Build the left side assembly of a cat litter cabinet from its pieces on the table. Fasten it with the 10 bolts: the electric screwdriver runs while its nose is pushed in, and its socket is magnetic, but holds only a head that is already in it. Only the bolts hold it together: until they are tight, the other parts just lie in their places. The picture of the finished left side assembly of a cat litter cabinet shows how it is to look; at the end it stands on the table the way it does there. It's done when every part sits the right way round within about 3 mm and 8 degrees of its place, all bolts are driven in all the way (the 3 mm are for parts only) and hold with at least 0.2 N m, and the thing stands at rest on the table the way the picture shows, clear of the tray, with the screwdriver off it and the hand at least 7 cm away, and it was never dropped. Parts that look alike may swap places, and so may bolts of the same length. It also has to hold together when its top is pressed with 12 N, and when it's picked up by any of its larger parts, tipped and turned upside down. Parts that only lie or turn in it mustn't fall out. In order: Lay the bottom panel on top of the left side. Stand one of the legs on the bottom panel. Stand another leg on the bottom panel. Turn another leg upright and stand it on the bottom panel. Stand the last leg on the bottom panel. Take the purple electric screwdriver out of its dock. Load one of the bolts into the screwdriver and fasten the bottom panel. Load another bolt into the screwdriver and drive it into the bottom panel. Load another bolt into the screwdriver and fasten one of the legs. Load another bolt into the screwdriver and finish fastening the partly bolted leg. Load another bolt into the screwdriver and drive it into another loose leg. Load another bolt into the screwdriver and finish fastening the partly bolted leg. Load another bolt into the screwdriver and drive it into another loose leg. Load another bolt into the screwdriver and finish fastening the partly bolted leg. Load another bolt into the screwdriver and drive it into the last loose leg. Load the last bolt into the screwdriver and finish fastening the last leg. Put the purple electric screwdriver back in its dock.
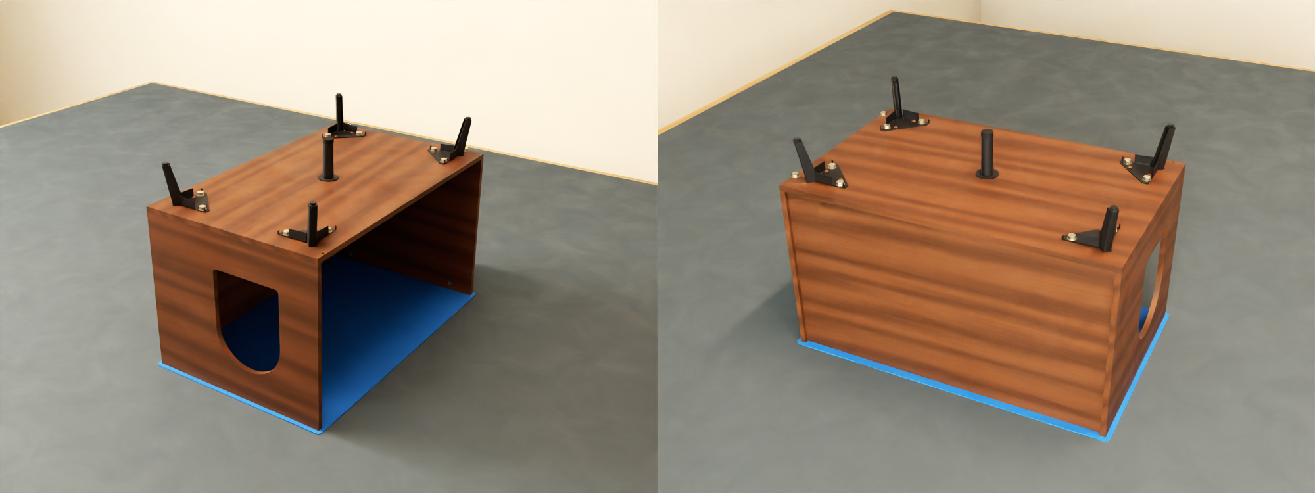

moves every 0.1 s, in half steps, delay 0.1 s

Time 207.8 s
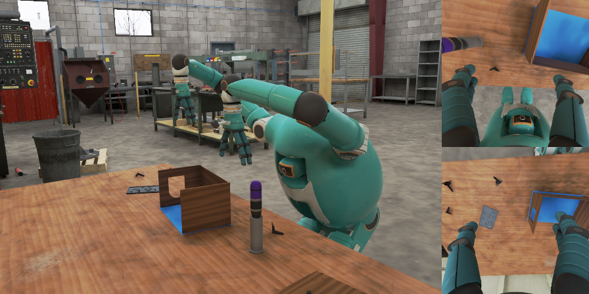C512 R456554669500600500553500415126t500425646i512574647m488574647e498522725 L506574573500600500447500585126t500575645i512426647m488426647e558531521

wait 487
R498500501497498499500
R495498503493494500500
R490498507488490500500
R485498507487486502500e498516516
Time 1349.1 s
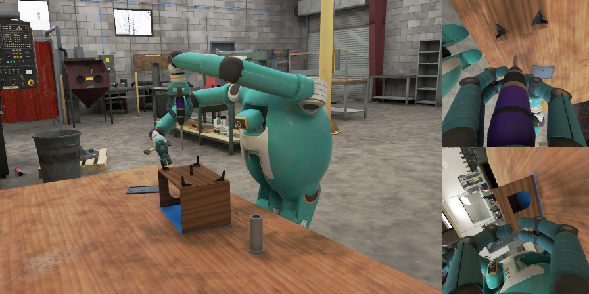C512 R433600679530535411522588542007t500487629i512512631m488512630e459542779 L455551657501600504401502486021t500519644i512480646m488483646e508504603

R473512506550542441500 L517496479500464500500
R474518507548546442500 L517502479501462497500
R473514506546550446500 L517498479500462500500
R473514506546554449500 L519498478500464500500
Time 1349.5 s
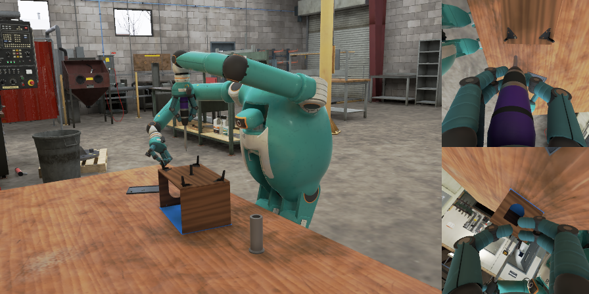C512 R428604681524554420568549554007t500487629i512512631m488512630e456533775 L459551652500600504408502460021t500519644i512480646m488483646e511503597

R473514506545558452500 L519498478500464500500
R473514506543560453500 L517498479500464500500
R476516506541564457500 L517498479500464500500
R474516507540568459500 L516498477502464499500
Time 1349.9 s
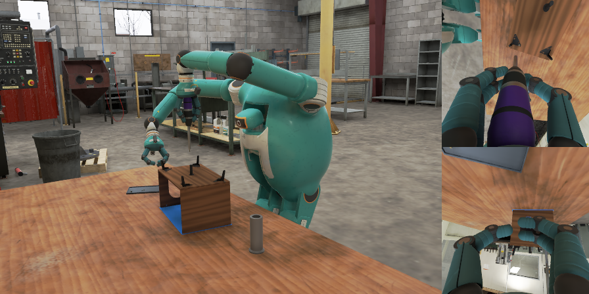C512 R422607682516571432596505528007t500487629i512512631m488512630e453526770 L463551648499600504423501437021t500519644i512481646m488483646e514501591

R474514505537570462500e479458456 L519498478502464499500
R473514503536572464500 L520498480499464498500
R473516503535576470500 L519496478499462498500
R472514504533578474500 L517492479500464500500
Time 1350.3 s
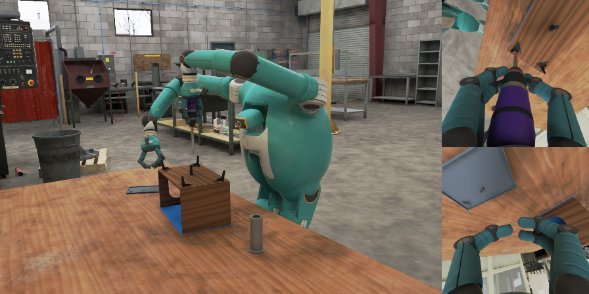C512 R416612684508585448594476475007t500487629i512512631m488512630e449518762 L467552643498600504443502418021t500519644i512480646m488483646e518500585

R474516505531578478500 L517500482500468500500
R474516505530580480500e484468432 L516506485500472500500
R473516506528582484500 L511522488500480500500
R474518505526584488500e489486438 L507540496
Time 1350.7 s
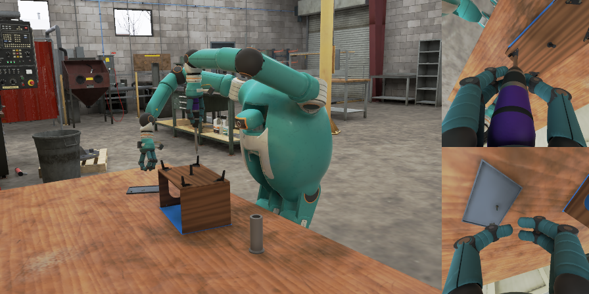C512 R410615685499595467559474424007t500487629i512512631m488512630e445510748 L471552639497600503465502407021t500519644i512481646m488483646e521498581

R476526504523580495500e488506448 L502546499500498500500
R478538503518574498500e487524454 L501538502
R482554502512554500500e485538462 L501522502
R489564502507532500500
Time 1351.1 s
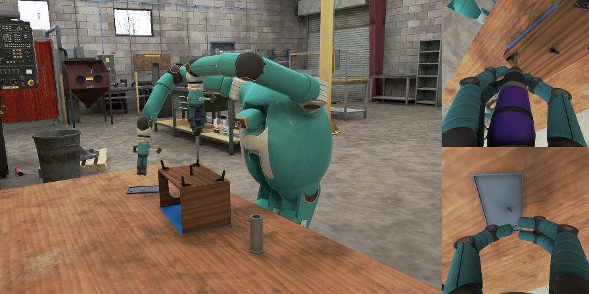C512 R404621687491599487506487401007t500487629i512512631m488512630e442510737 L472561638497600503468502405021t500519644i512481646m488483646e521502579

R497560502504516499500
R497542499
R501526502
hold
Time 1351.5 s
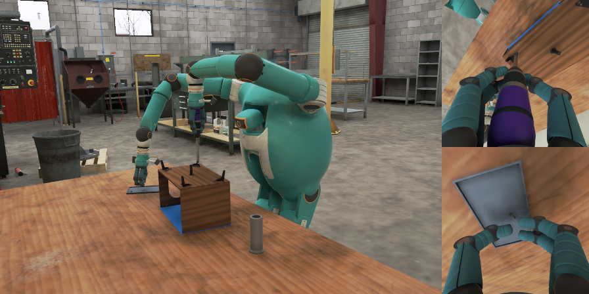C512 R403633687489599492490491401007t500487629i512512631m488512630e440519730 L472561638497600503468502405021t500519644i512481646m488483646e521502579

hold
hold
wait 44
R500502500 L500500500
R499510498498496501500 L503504498
